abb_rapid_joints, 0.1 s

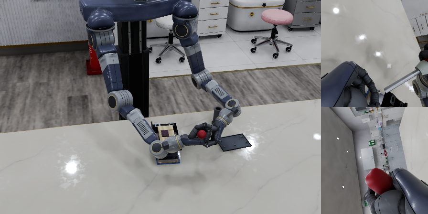R joints -6 48 -21 23 140 -72 15, 615 80 274, -24 66 72, 74 60 -30, 0, tips 35 63 103, 19 35 71, 6 36 68, -9 32 63, -22 31 60. L joints 46 24 -46 71 81 -71 40, 516 95 103, -12 -99 -4, -74 7 67, 0, tips 18 -40 106, 19 -52 108, 7 -45 63, -10 -43 56, -22 -42 51. Torso joints 591. Base. Camera 1620 -558 1149, -76 32 -57, 38 93 2
T_ROB_R: MoveAbsJ [-6.0,47.9,-21.0,23.4,140.0,-72.2,14.6], vmax, fine, tool0;
T_ROB_R: g_MoveTo 0.0;
T_ROB_R: Set_thumb [35.0,62.5,103.0];
T_ROB_R: Set_index [19.0,35.5,71.0];
T_ROB_R: Set_middle [5.5,36.2,68.3];
T_ROB_R: Set_ring [-9.1,32.4,63.1];
T_ROB_R: Set_little [-21.9,31.3,60.0];
T_ROB_L: MoveAbsJ [46.2,23.6,-46.4,70.5,80.6,-71.1,40.5], vmax, fine, tool0;
T_ROB_L: g_MoveTo 0.0;
T_ROB_L: Set_thumb [18.0,-39.9,106.1];
T_ROB_L: Set_index [19.1,-52.1,107.8];
T_ROB_L: Set_middle [6.6,-44.7,62.7];
T_ROB_L: Set_ring [-10.4,-43.2,56.0];
T_ROB_L: Set_little [-21.6,-42.2,51.0];
Set_torso [590.9];
Set_base [0.0,0.0,0.0];

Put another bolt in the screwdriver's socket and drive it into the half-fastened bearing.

T_ROB_R: MoveAbsJ [-5.8,47.9,-21.1,23.8,139.9,-72.0,14.8], vmax, fine, tool0;
T_ROB_R: Set_thumb [34.0,64.5,102.1];
T_ROB_R: Set_index [20.8,45.5,55.1];
T_ROB_R: Set_middle [6.0,45.2,56.3];
T_ROB_R: Set_ring [-10.7,44.3,55.1];
T_ROB_R: Set_little [-22.3,42.2,47.9];
T_ROB_L: MoveAbsJ [45.9,22.4,-45.1,69.7,83.2,-70.5,38.7], vmax, fine, tool0;
T_ROB_L: Set_thumb [19.1,-53.9,98.1];
T_ROB_L: Set_index [23.1,-36.2,94.8];
T_ROB_L: Set_middle [6.5,-44.7,62.6];
T_ROB_L: Set_ring [-10.5,-43.4,55.7];
T_ROB_L: Set_little [-21.1,-42.2,50.9];
Set_base [0.0,0.2,0.0];
